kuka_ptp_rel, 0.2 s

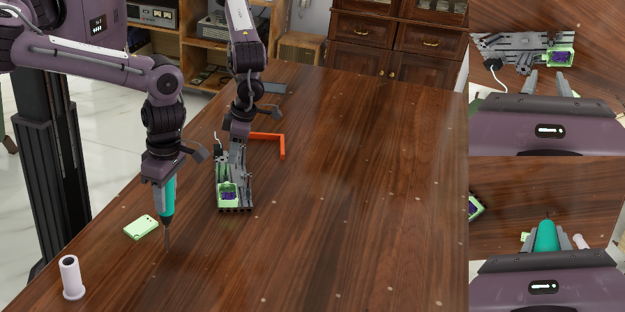R joints 109 58 -123 106 -71 4 -43, 456 -304 210, 0 -1 -100, -1 -100 1, 36. L joints 89 9 -111 73 -71 15 -6, 488 16 149, -16 -5 -99, 33 -94 -1, 37. Torso joints 802. Base. Camera 866 -1046 873, -28 79 -54, 93 36 4

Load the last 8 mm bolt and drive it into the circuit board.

R: PTP_REL {A1 0.03, A2 -0.19, A3 0.08, A4 0.18, A5 -0.10, A6 -0.05, A7 0.35}
R: GRIP(26.2)
L: PTP_REL {A1 0.02, A2 0.35, A3 0.03, A4 0.33, A5 0.08, A6 -0.08, A7 -0.04}
SET_base({forward 6.7, left -32.0, turn_left -0.12})
